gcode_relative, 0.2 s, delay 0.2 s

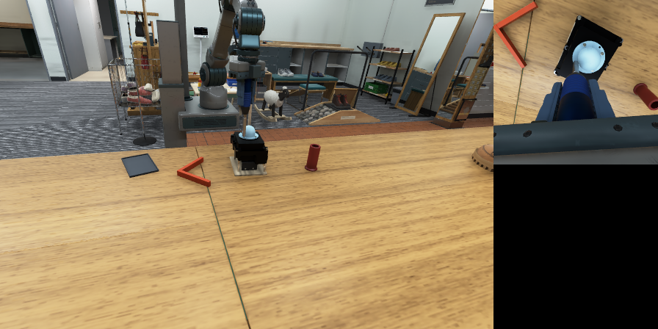R 66 -543 250, 0 -1 -100, 91 41 0, 33. Base. Camera -184 -1333 458, 28 84 -47, 95 -29 6

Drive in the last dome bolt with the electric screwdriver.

G91 G1 X-0.1 Y-0.2 Z-2.0 A0.0 B0.0 C0.0 S0.0
